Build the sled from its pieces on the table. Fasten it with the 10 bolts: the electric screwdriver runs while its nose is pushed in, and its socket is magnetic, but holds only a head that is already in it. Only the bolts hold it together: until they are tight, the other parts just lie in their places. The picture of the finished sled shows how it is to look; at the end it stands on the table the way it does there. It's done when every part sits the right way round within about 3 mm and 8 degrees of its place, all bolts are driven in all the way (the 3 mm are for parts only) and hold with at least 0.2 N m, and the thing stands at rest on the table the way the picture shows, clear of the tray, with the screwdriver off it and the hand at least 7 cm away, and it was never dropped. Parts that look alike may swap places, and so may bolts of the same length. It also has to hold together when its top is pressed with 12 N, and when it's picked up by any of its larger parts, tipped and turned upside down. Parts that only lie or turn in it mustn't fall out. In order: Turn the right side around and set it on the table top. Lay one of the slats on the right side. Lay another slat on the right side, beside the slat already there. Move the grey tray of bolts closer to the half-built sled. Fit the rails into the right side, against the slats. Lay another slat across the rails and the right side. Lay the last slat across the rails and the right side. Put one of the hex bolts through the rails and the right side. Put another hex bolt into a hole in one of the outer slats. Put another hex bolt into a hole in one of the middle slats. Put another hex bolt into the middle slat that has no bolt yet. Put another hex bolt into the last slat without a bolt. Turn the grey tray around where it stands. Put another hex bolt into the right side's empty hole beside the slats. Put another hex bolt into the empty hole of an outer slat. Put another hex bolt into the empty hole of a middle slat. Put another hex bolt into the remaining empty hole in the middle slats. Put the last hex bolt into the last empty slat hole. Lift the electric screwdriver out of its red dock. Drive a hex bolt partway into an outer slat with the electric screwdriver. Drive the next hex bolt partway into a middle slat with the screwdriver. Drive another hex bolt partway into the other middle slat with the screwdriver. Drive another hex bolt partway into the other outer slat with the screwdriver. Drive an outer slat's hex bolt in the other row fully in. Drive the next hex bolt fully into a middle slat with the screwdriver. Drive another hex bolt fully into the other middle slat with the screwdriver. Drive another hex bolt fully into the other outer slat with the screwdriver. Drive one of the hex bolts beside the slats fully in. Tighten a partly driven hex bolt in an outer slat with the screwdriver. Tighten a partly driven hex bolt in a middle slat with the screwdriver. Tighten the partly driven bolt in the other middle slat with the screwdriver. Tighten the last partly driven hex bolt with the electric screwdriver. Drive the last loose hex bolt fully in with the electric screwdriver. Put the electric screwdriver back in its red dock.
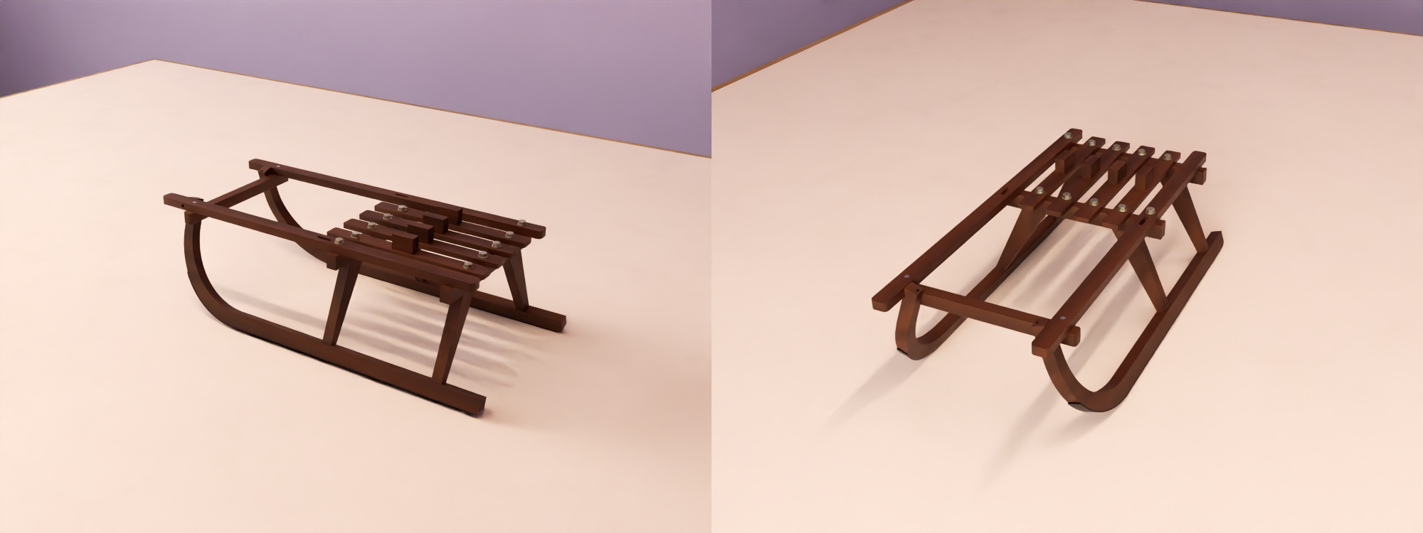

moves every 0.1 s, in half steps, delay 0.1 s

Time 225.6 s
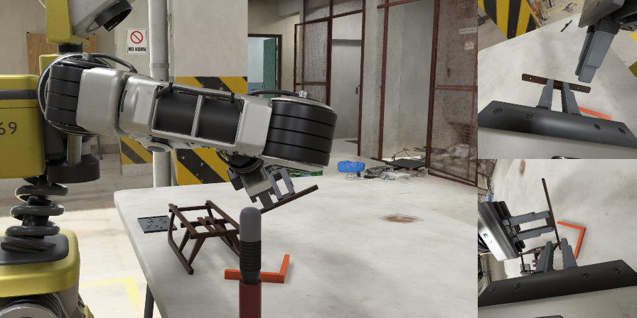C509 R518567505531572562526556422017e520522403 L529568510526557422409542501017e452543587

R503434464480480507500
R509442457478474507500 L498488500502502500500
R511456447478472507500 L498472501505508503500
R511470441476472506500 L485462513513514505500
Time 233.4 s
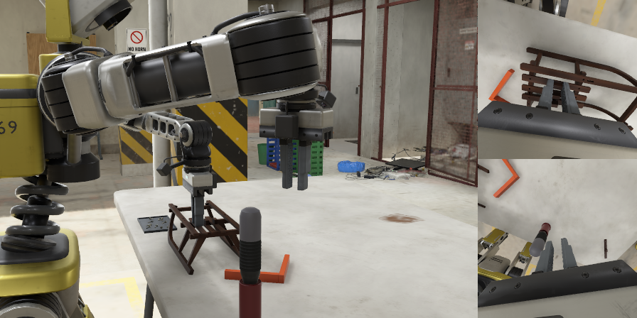C509 R526550455500600500584500447017e511499384 L480593546501600500470500595017e432530600

hold
hold
hold
L500502500500500500500
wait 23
L500502502500500500514
L500502502500500500509
hold
L500500500
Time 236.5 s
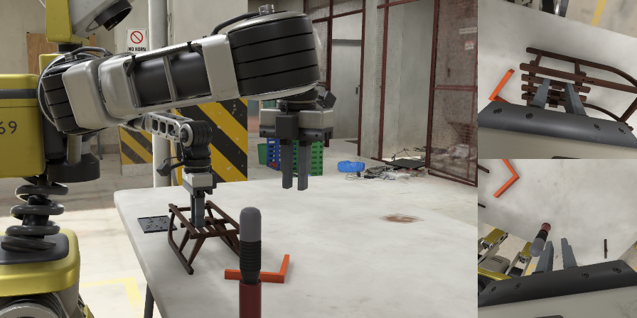C509 R526550455500600500584500447017e511499384 L480593546501600500470500595029e432530600

hold
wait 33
L500496500
L500482500
L500466500
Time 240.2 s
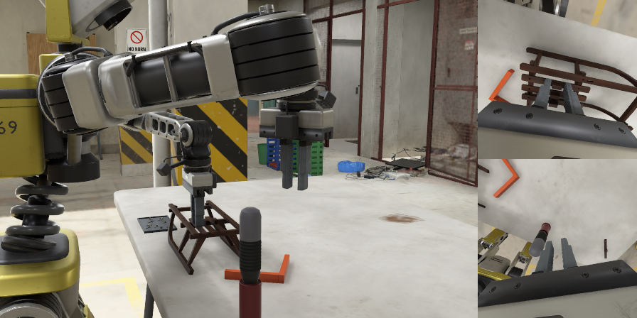C509 R526550455500600500584500447017e511499384 L480592546500600500470500595026e432530600

L501450504
L499436512
L499424522
L499418529
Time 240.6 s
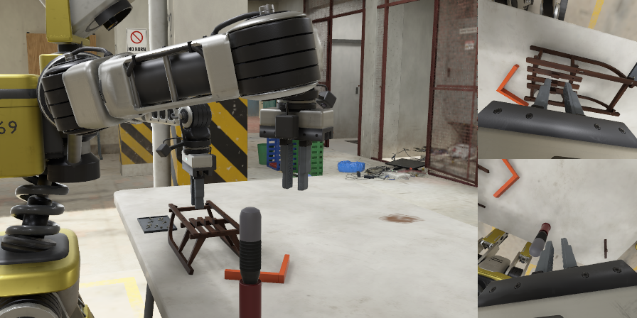C509 R526550455500600500584500447017e511499384 L480580548501600500470500595026e431526602

L501416531500500502500
L500418533
L501424531
L500432527
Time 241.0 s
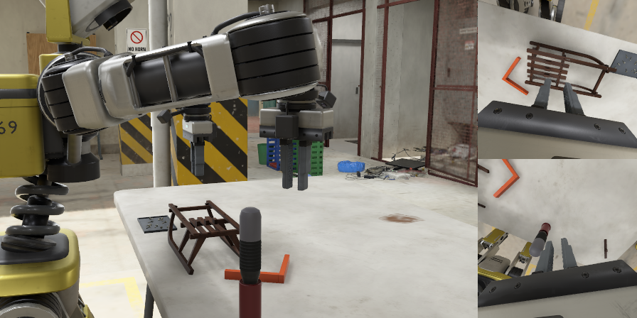C509 R526550455500600500585500447017e511499384 L479559556500600500470501595026e426517604

L501444523
L500460518
L499482514
L500498508
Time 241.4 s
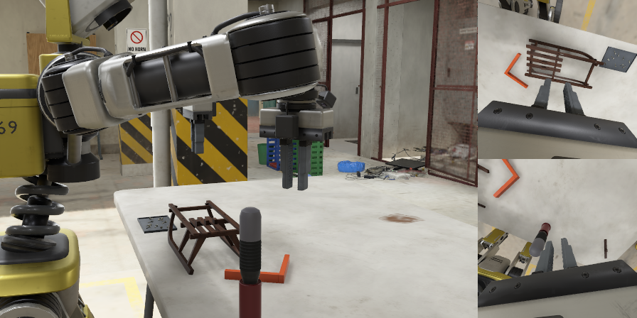C509 R526550455500600500584500447017e511499384 L479550560500600500470500595026e425514604

L501502504
hold
hold
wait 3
R500500498 L500500498 B499500497
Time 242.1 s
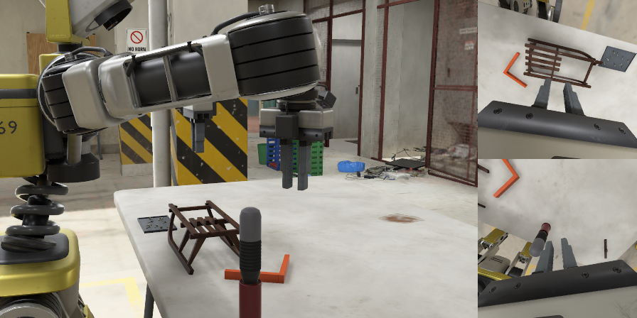C509 R526550455500600500584500447017e511499384 L479551561500600500470500595026e425514604

R498500491500502500500 L505500495500502500500 B496500488
R495500480500504500500 L515500487500506500500 B493500475
R493500469500508500500 L523498481500508500500 B489500463
R491500463500510500500 L529500476500510500500 B486501452
